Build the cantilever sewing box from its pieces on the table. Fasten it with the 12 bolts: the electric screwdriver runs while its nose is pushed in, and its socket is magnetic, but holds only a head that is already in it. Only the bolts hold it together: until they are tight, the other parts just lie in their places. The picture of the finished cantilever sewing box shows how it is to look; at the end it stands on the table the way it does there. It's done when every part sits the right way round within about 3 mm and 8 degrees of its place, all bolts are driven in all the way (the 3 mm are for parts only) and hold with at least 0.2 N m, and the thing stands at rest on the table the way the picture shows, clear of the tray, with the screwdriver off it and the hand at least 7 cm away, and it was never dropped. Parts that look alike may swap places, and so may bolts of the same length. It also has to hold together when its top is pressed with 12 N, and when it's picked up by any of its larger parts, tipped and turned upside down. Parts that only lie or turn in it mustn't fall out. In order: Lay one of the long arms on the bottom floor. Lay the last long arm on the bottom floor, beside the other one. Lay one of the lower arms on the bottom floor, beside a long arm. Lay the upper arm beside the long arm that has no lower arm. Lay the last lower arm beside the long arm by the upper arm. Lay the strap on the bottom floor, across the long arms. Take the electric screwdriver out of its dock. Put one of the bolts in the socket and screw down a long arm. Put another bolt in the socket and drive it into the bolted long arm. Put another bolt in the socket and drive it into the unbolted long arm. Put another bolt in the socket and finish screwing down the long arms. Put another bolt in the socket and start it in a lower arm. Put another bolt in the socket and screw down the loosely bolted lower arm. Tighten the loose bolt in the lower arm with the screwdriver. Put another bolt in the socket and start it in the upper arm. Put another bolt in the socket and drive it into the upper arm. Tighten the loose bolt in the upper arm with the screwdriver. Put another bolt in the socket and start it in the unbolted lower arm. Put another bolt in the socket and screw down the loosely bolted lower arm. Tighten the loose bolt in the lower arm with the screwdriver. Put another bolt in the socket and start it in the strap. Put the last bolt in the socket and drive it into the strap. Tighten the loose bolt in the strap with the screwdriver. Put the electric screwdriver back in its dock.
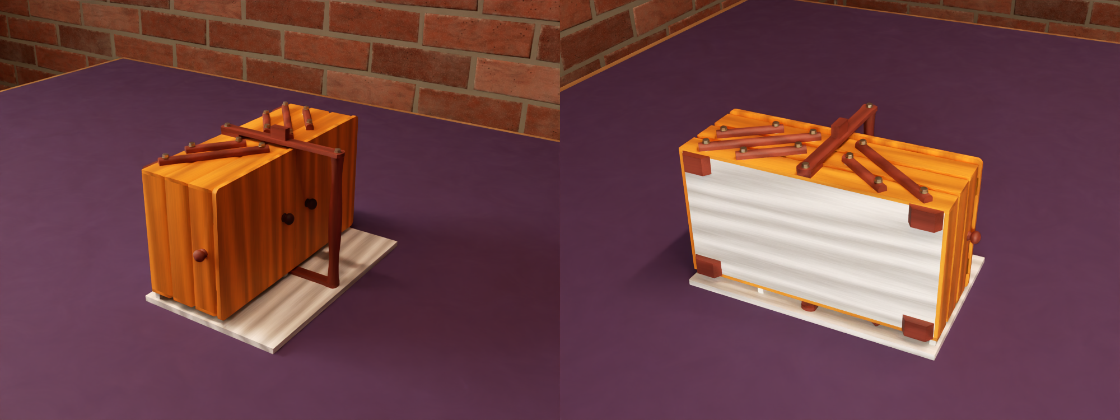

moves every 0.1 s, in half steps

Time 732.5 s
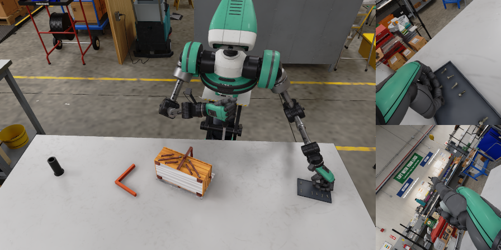C543 R551653453589477540539490408000t568595579i522533571m505530561r489528558l473537569e474719519 L655762415491598481411500545000t518460604i519446605m507456568r490459561l479460555e650730519

Lm500500497l500500498
Lm500500497r500499497l500500498
Lt500498500m500500497l500499498
Lm500499498
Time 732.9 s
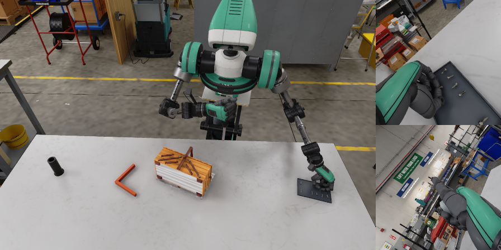C543 R551653453589477540539490408000t568595579i522533571m505530561r489528558l473537569e474719519 L655761415491598481411500545000t518460604i519446606m507456565r490459558l479460552e650730519

Lm500499498r499499498l500499499
Li500502500l500499499
Lr499499499
Lr500499499l500499500
Li500503499
